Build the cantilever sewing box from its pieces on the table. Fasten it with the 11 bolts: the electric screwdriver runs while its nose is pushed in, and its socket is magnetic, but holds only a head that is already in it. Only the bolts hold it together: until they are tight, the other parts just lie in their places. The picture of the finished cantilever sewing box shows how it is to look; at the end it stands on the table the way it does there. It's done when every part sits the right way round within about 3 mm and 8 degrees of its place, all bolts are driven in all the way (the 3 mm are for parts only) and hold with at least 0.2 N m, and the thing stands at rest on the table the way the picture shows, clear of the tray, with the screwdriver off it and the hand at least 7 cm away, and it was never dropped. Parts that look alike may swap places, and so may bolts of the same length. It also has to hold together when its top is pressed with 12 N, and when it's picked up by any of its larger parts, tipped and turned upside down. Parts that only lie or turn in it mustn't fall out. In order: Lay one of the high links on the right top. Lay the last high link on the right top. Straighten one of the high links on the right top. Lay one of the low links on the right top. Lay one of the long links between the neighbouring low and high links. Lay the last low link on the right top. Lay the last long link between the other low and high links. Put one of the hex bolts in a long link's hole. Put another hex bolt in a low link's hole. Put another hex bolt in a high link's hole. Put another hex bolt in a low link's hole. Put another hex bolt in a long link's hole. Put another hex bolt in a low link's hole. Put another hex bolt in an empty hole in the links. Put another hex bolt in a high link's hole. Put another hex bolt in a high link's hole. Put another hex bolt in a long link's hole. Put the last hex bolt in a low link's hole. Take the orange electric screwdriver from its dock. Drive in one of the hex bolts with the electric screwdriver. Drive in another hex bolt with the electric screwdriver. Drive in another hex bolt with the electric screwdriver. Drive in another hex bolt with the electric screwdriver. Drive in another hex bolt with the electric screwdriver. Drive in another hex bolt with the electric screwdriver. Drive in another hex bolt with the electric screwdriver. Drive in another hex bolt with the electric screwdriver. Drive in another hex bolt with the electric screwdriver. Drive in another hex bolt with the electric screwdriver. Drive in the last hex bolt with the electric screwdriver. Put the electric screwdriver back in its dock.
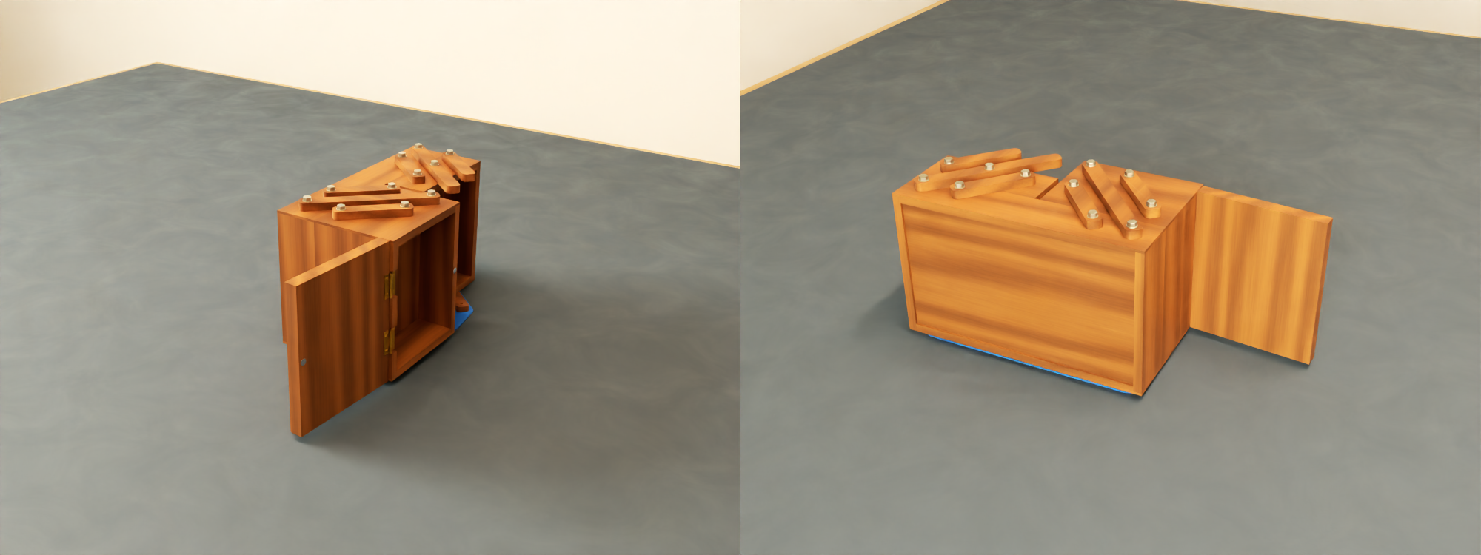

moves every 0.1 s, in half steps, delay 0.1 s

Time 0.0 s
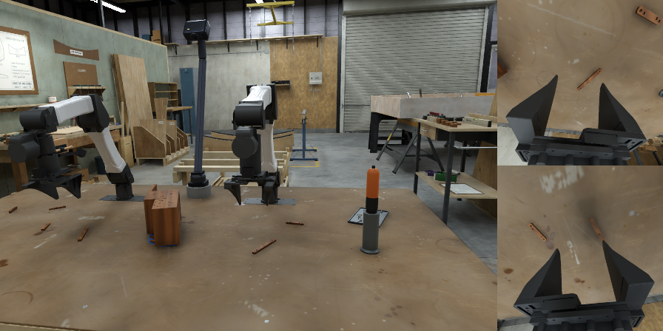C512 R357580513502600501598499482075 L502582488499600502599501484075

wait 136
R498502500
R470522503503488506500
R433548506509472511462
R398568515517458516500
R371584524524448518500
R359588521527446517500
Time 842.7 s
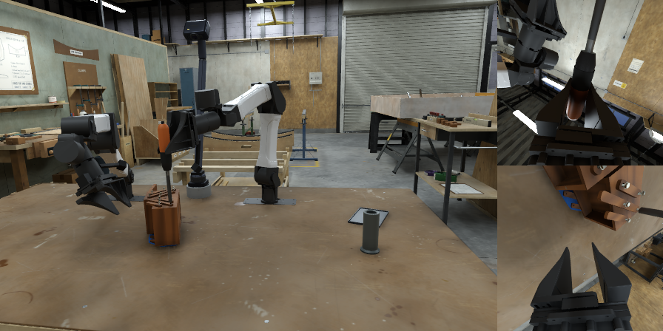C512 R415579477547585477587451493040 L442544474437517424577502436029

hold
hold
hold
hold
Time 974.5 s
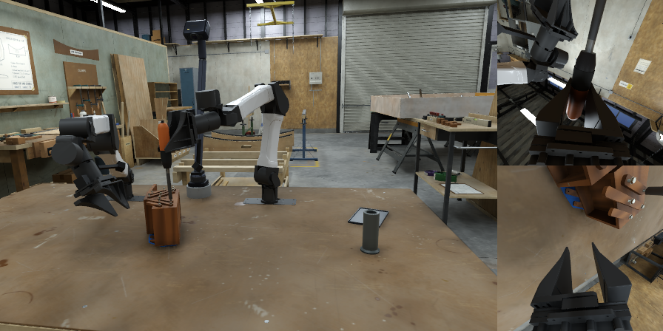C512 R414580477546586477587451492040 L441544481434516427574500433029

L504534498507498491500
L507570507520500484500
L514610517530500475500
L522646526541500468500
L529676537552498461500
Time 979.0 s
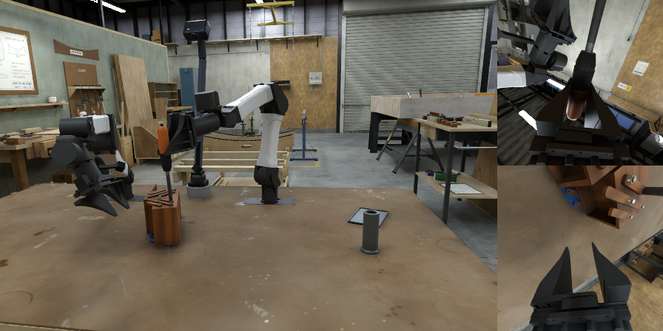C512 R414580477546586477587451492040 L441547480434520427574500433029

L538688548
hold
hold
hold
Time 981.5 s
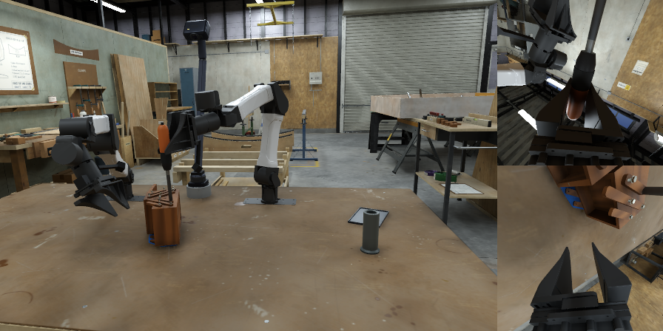C512 R414580477546586477587451492040 L441544481434517427575502433029

L498422500481500514500
L498426500
hold
L498432498
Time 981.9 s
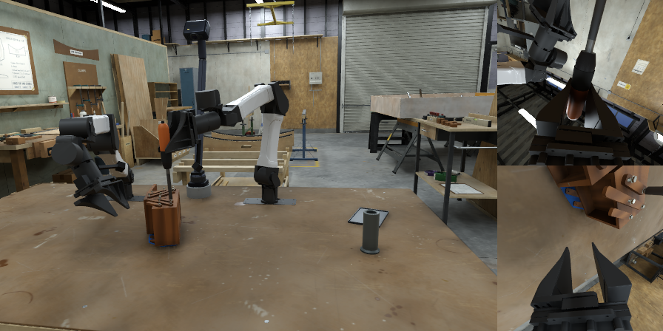C512 R414580477546586477587451492040 L441544481434516427574501433029

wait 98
L495430493485500513500
L487426489487500511500
L471404491484504517500
L452382496480508524500
L440378496477512528500
L436396500479512528500
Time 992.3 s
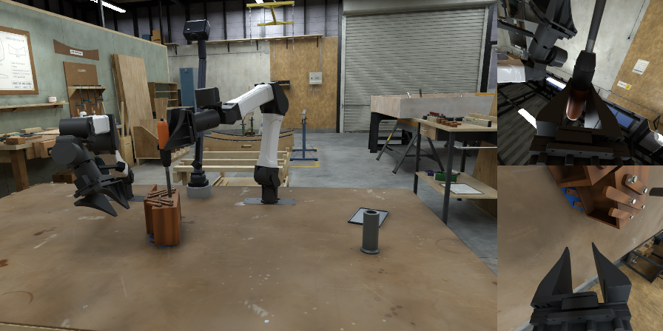C512 R414580477546586477587451492040 L438538481433514427573502432029

L448438501484510523500
L462476500490508517500
L474488502493506513500
L482486502
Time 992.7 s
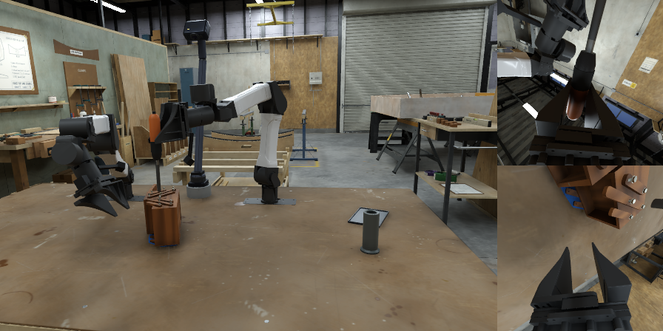C512 R414580477546586477587451492040 L434538481430512430571503430029

L484484501
L484478499491504513500
L482470498491504513500
hold
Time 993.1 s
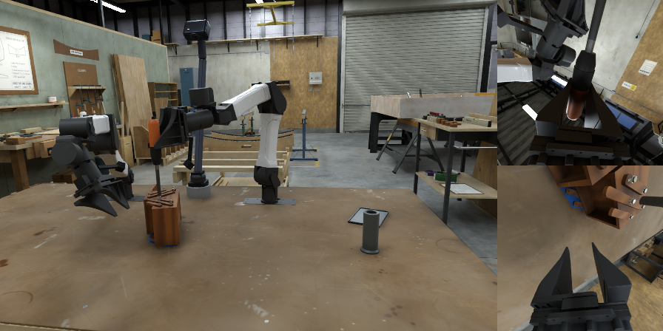C512 R414580477546586477587451492040 L434541481430514430571503430029

L484462499
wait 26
L484460497489502513500
L491460491487500509500
L493460485485498507500
L493466485
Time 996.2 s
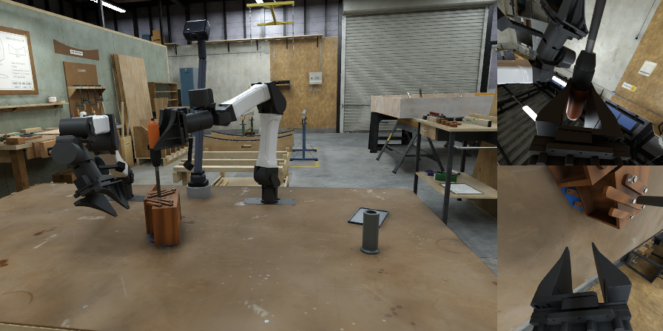C512 R414580477546586477587451492040 L433542481430515430571503430029

L491470487489500507500
L489476491493502507500
L486480495497502510500
L484486499499504510500
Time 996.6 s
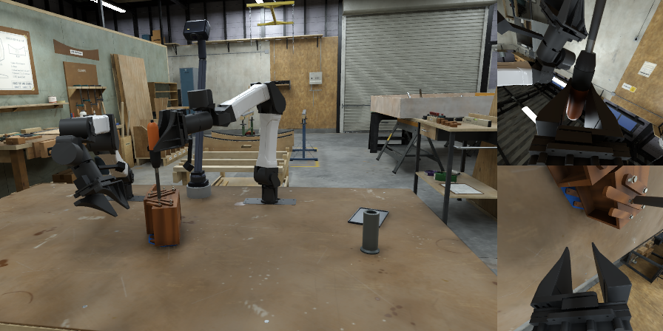C512 R414580477546586477587451492040 L433543481430515430571503430029

L486490499501502508500
L491492491496500502500
L498492484490498497500
L500492482488496495500
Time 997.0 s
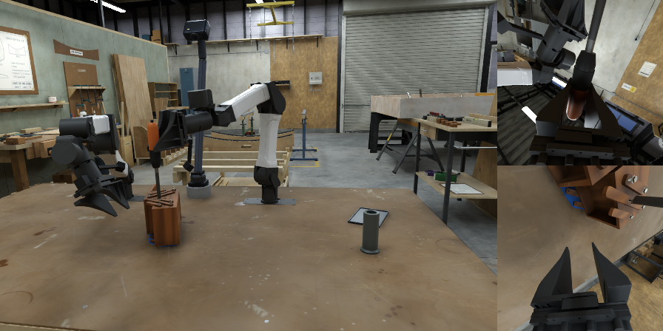C512 R414580477546586477587451492040 L433543481430515430571503430029

L498492484490498497500
L491492493498500504500
L484490501503504510500
L484486502505504511500
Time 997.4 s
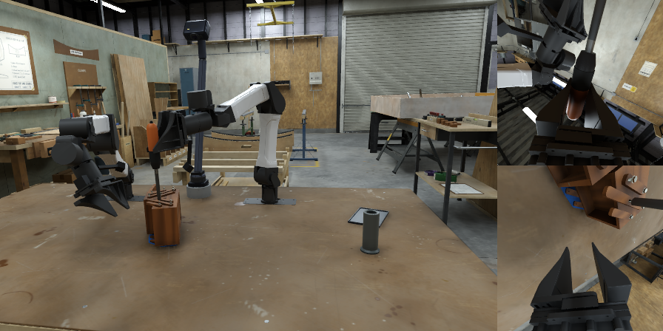C512 R414580477546586477587451492040 L433544481430516430571502429029

L486488501503502510500
L495488493498500504500
L501490486492496497500
L503490484490496497500
L501490488492498497500
L492490495498500504500
L488490501503504510500
L486490503505504511500
L488492501503502508500
L495492493498500504500
L501492486492498497500
L503492484490496497500
L499492488492498497500
L492492495498502504500
L486492501503504508500
hold
L488492499
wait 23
L490502499504502504500
L498532502511502495500
L506570505518500484500
L513610513528500475500
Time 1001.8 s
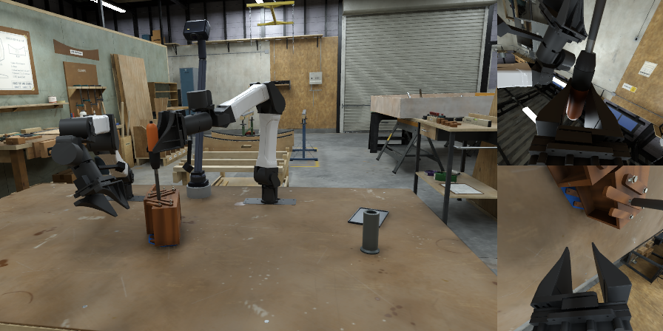C512 R414580477546586477587451492040 L433544480430516430571502430029

L520648522539500466500
L529678533548500458500
L534698539555500453500
L536698542557500453500
L538698544
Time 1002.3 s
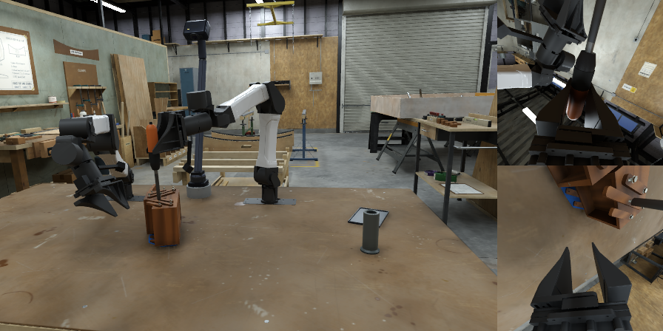C512 R414580477546586477587451492040 L433545480431518430571501430029

hold
L538694544
hold
hold
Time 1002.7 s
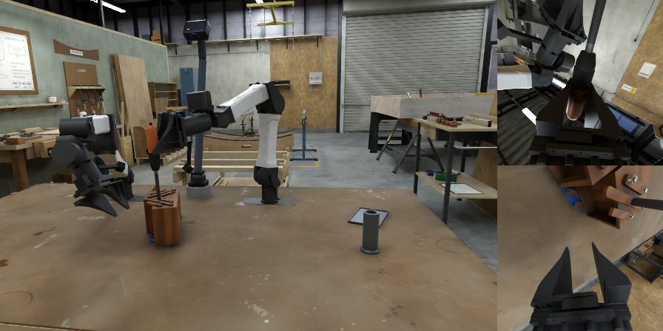C512 R414580477546586477587451492040 L433546480431518430571501430029

L538694544
hold
hold
L540694546555500453500
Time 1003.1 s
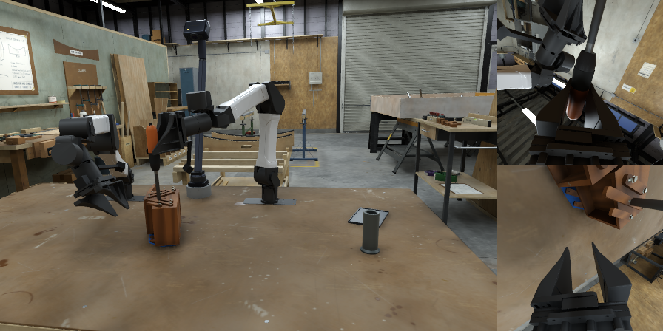C512 R414580477546586477587451492040 L433546480431518430571502430029

hold
hold
L538694544
hold
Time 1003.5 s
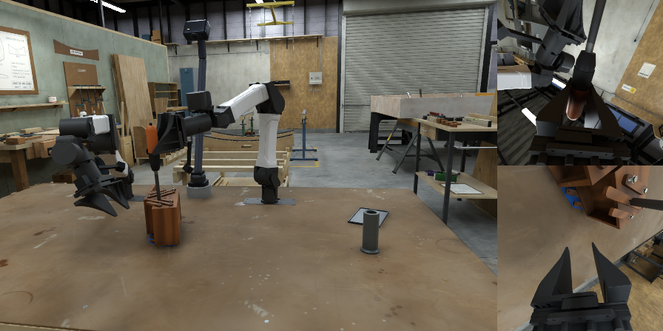C512 R414580477546586477587451492040 L433546480431518430571502430029

L538694544
hold
L538694544
hold
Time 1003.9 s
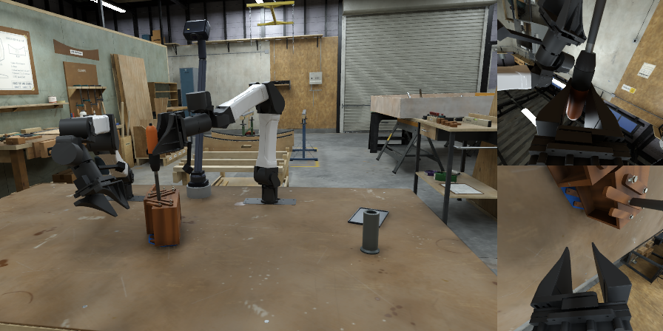C512 R414580477546586477587451492040 L433546480431519430571502430029

hold
hold
hold
hold
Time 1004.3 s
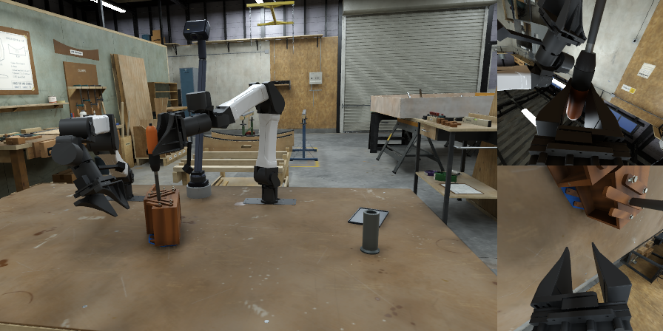C512 R414580477546586477587451492040 L433546480431519430571502430029

hold
hold
L538694546
hold
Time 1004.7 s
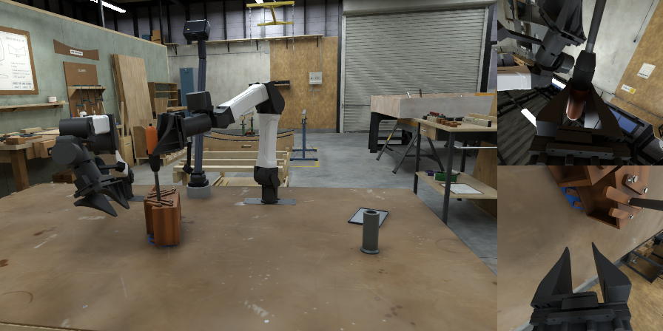C512 R414580477546586477587451492040 L433546480431519430571502430029

hold
L540694544
hold
hold
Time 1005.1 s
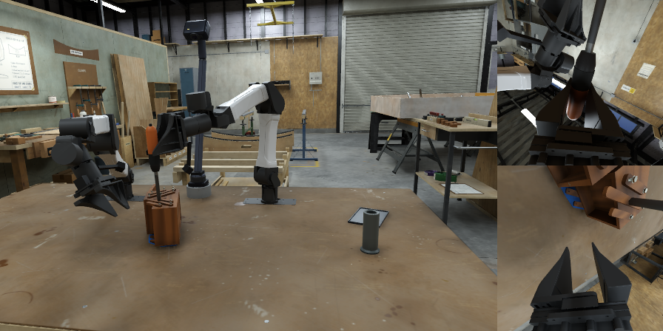C512 R414580477546586477587451492040 L433546480431519430571502430029

hold
hold
hold
hold
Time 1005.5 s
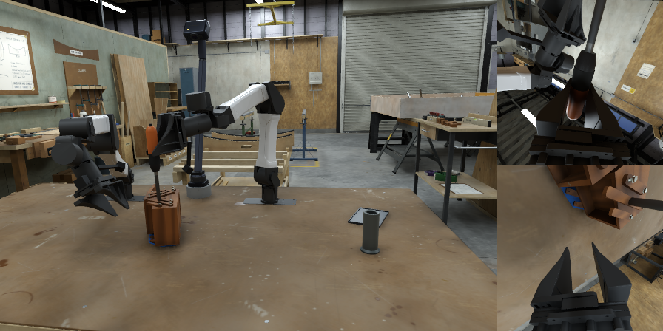C512 R414580477546586477587451492040 L433547480431519430571502430029

hold
hold
hold
hold
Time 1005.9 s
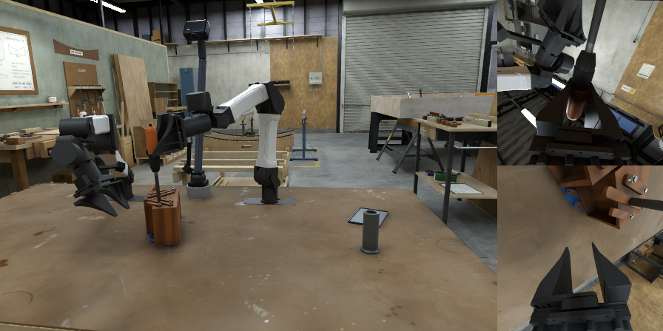C512 R414580477546586477587451492040 L433547480431519430571502430029

hold
hold
hold
L534678541550502458500
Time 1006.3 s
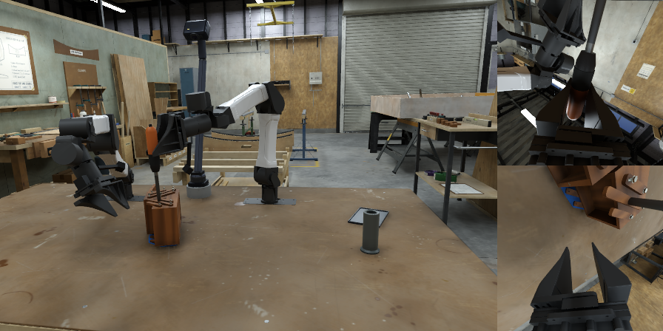C512 R414580477546586477587451492040 L433547480431519430572502430029

L520618526533502473500
L505556509515502489500
L496506502502502500500
L490470495491502507500
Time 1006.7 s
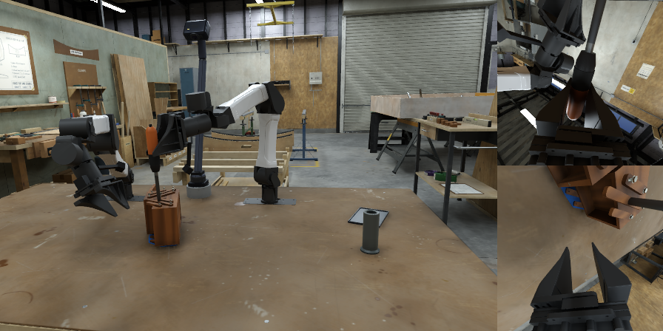C512 R414580477546586477587451492040 L433546480431518430572503430029

L489466493489502509500
hold
hold
hold
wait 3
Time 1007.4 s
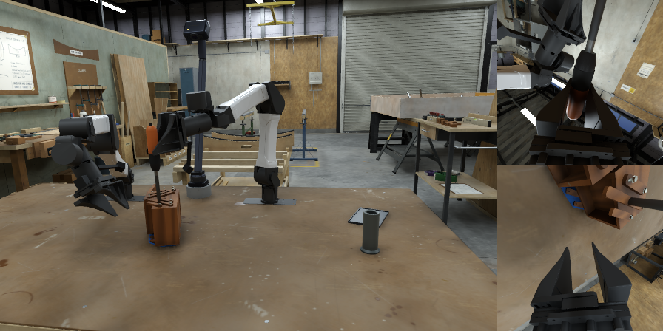C512 R414580477546586477587451492040 L433545480431517430572503430029

L491470493
L494434497485500515500
L499388506477500526500
L503370508471500527500
L507364509468500525500
L505360509467500527500
L505360511471500529500
L503384508476500524500
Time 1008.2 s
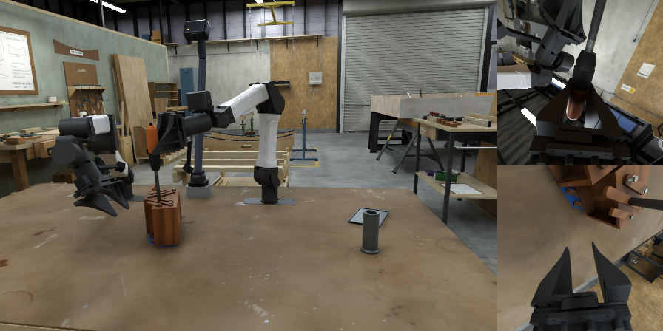C512 R414580477546586477587451492040 L433544480431516430572503430029

L500418504480500516500
L496444500485500513500
L492458497
hold
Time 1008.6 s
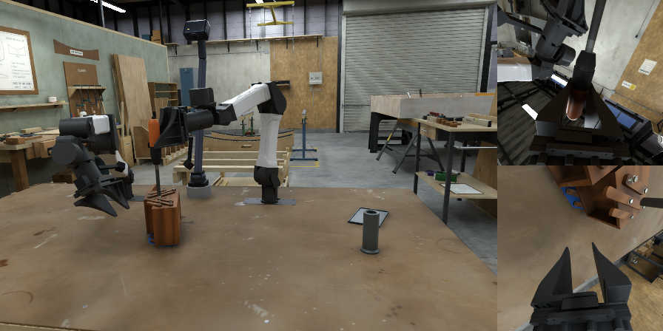C512 R414580477546586477587451492040 L434541481430513429571503430029

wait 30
L494456495487500511500
hold
hold
hold
hold
hold
hold
hold
hold
hold
hold
hold
hold
hold
hold
hold
hold
hold
hold
hold
hold
hold
L494446497
L500418504485500515500
L501402512482502516500
L495410532483508512500
L488414547481512512500
L481404552476514516500
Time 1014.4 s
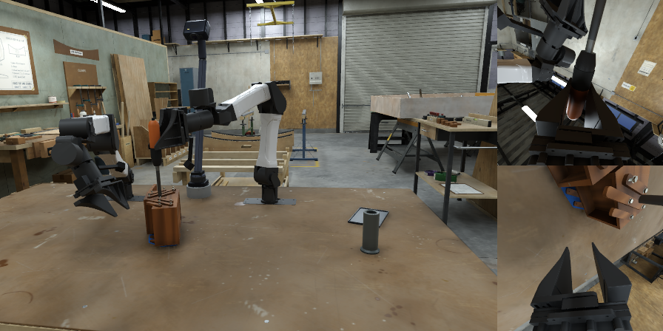C512 R414580477546586477587451492040 L434542482430515430571503430029

L481404548474514520500
L487420535
L492446519
L491474507485504511500
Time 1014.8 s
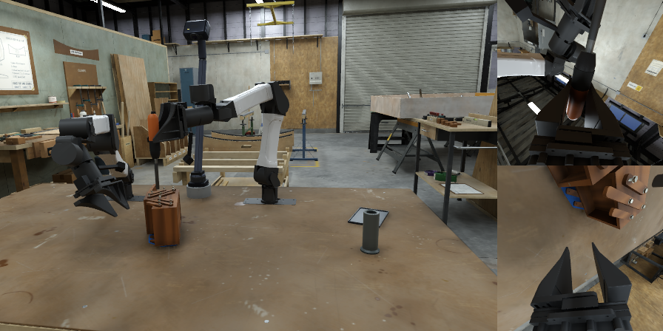C512 R414580477546586477587451492040 L432537488426511433567503426029

L488490501487504507500
L488484497487504507500
hold
L487468493
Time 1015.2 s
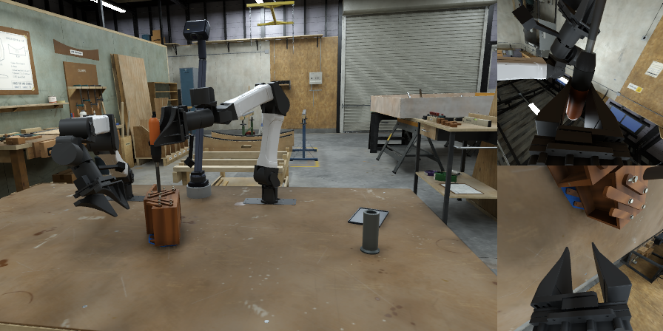C512 R414580477546586477587451492040 L432541489426513434567503426029

hold
L489466493
hold
hold
hold
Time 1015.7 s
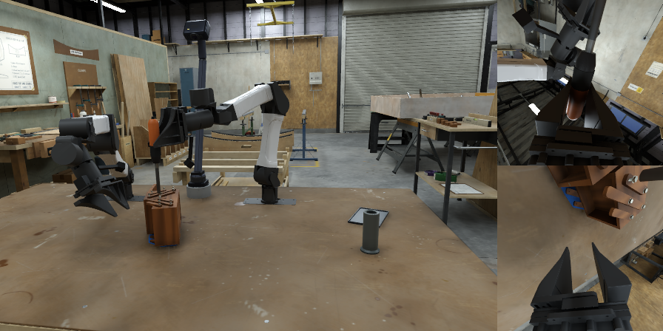C512 R414580477546586477587451492040 L432541488426513434567503426029

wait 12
L490464495487502511500
hold
hold
hold
hold
hold
hold
hold
hold
hold
L491464493487502509500
L495468491487500505500
L499474488488498501500
L497478488490498501500
L495482489492500501500
L491482491495502506500
L486480495497502508500
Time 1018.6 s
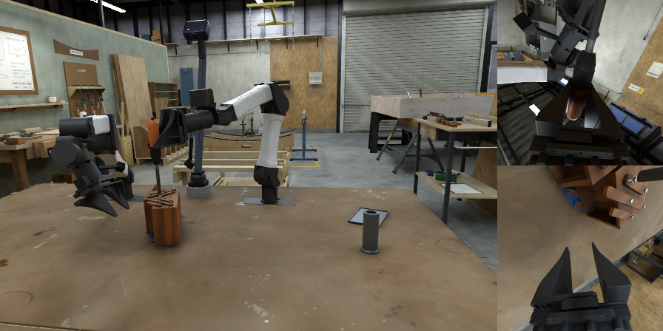C512 R414580477546586477587451492040 L432543488426515434567501426029

L486482497499504510500
L486486497499502508500
L493488489494500503500
L500488482488496497500
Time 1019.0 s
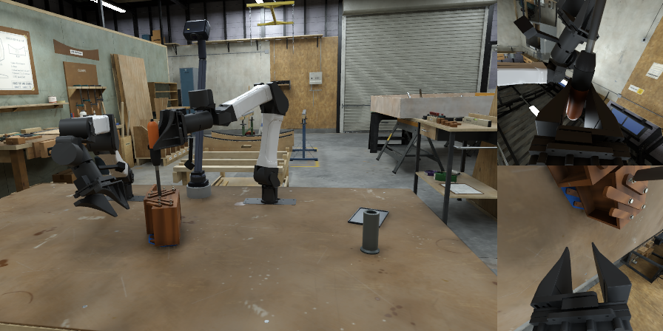C512 R414580477546586477587452492040 L431543488426515434567502425029

hold
L499488484
L493488491498500504500
L486490499503502510500
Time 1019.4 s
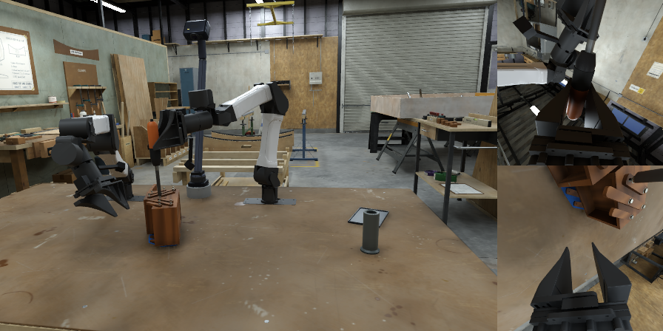C512 R414580477546586477587452492040 L432543488426515434567500426029

L486490501505504511500
L488488499503502510500
L495484493496500504500
L501486488490496499500
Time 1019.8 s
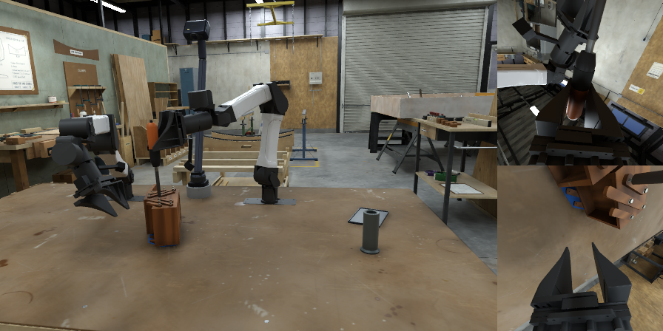C512 R414580477546586477587452492040 L431543488426516434567501425029

L501486486488496497500
L499486488490498499500
L495486493498500504500
L488486501503502510500
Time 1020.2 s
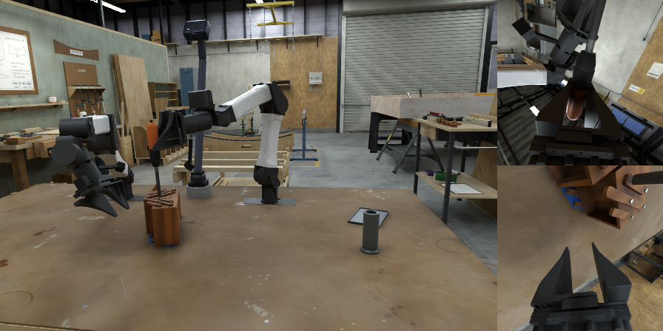C512 R414580477546586477587452492040 L431543488427516434567500426029

L486486503505504511500
L488488501503502510500
L495488493496500504500
L501488486490496497500
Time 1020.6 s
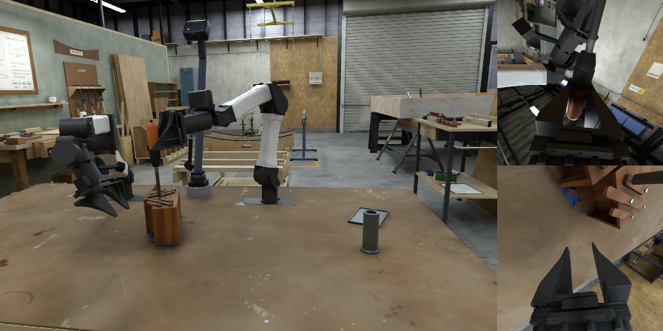C512 R414580477546586477587452492040 L431543488426516434567501425029

hold
L499488488
L492488495498500504500
L486488501503502508500
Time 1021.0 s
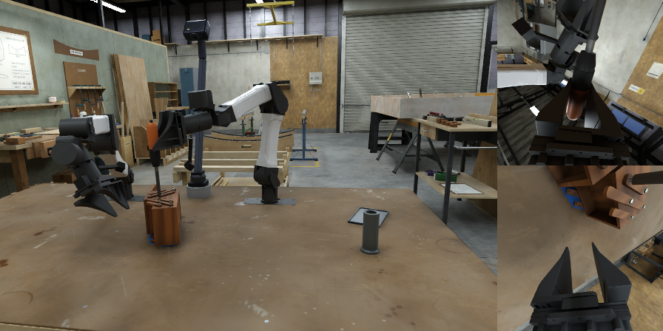C512 R414580477546586477587452492040 L431543488426516434567500426029

hold
L488488499
L488488497
hold
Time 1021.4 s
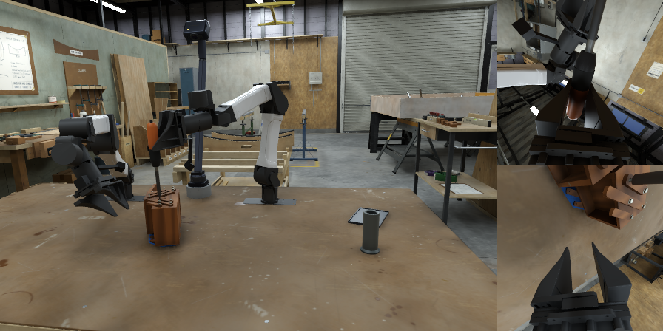C512 R414580477546586477587452492040 L431543488426516434567501425029

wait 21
L494512499506502501500
L500548502513500489500
L509588511522500478500
L516630520533500467500
L527662529542500460500
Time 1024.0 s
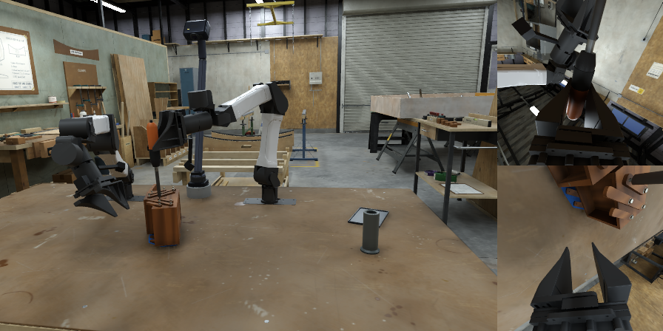C512 R414580477546586477587452492040 L431544488426516434567500425029

L537690538551500452500
L540696540553500451500
L540696542555500451500
hold
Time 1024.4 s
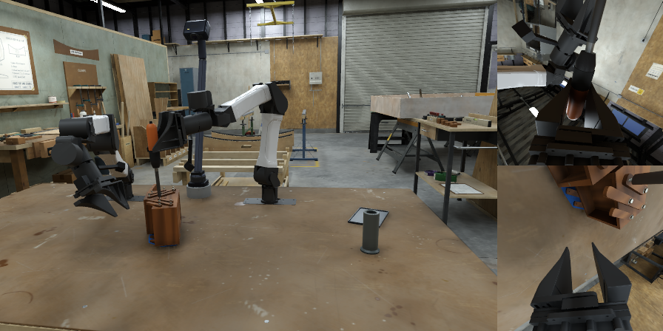C512 R414580477546586477587452492040 L431545487427518434567500426029

L540692544
hold
hold
hold
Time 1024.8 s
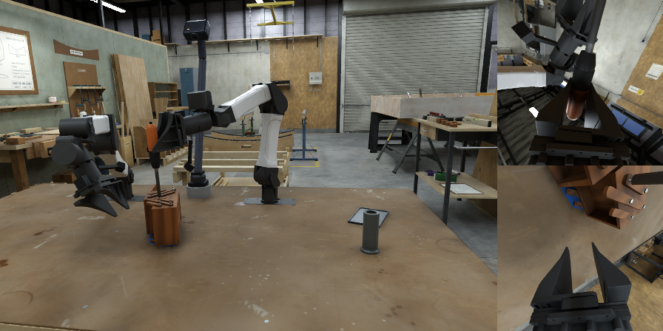C512 R414580477546586477587452492040 L431546487427518434567500426029

hold
L540690544
hold
hold
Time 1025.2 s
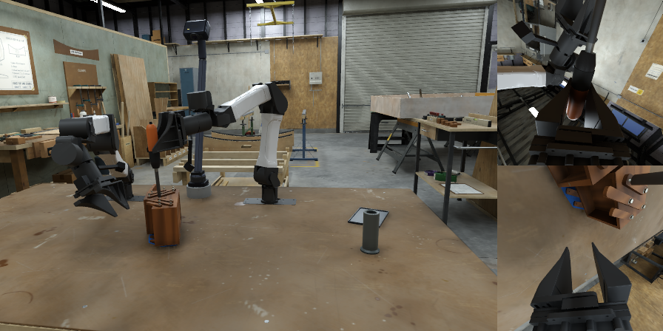C512 R414580477546586477587452492040 L431546487427518434567500426029

hold
hold
L540690544
L540690546553500451500
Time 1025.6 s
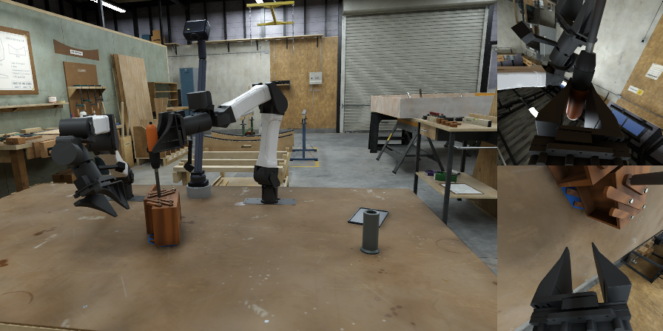C512 R414580477546586477587452492040 L431546487427518434567500426029

hold
hold
L540690544
hold
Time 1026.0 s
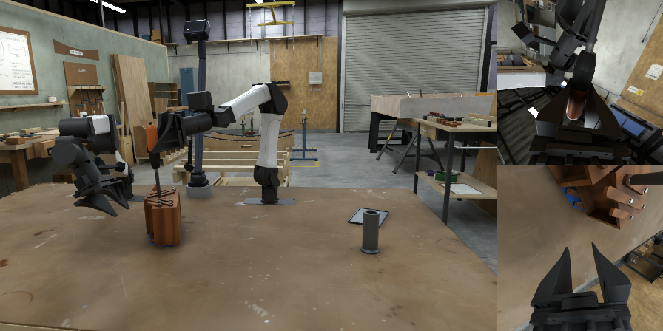C512 R414580477546586477587452492040 L431546487427519434567500426029

hold
hold
L540688544
hold
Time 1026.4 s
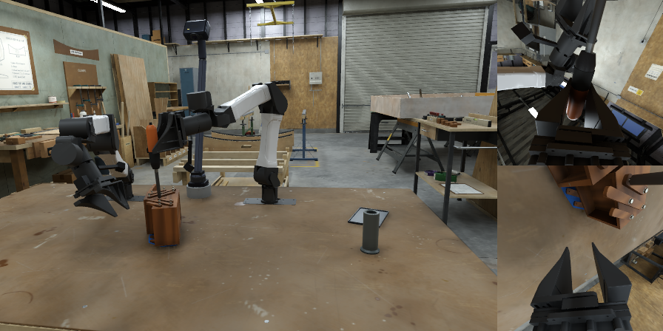C512 R414580477546586477587452492040 L431546487427519434567500426029

hold
L540688544
hold
hold
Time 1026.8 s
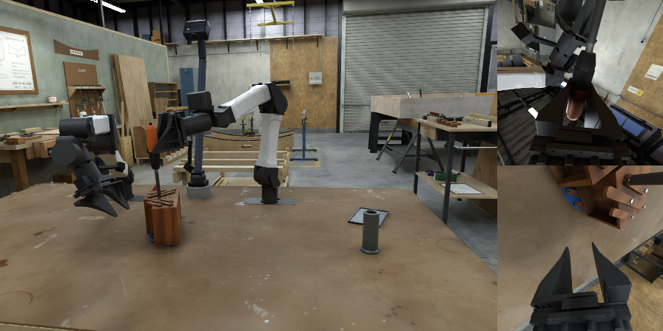C512 R414580477546586477587452492040 L431546487427519434567500426029

L540688544
L540690544
hold
hold
